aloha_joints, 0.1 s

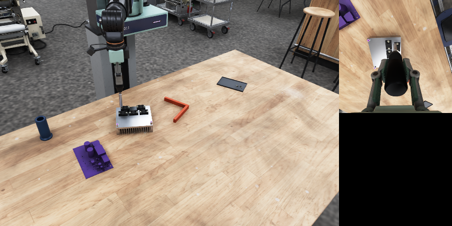R joints 35 91 68 68 1 -92 -96, 536 -340 203, 0 1 -100, -87 49 1, 33. Torso joints 685. Base. Camera 1345 -763 723, -60 52 -61, 63 78 4
[0.617, 1.596, 0.068, 0.068, 0.018, -1.607, -1.675, 0.35, 0.685, 0.000, 0.000, 0.000]

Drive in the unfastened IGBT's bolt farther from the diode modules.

[0.615, 1.597, 0.064, 0.064, 0.019, -1.608, -1.673, 0.15, 0.685, 0.000, 0.000, 0.000]
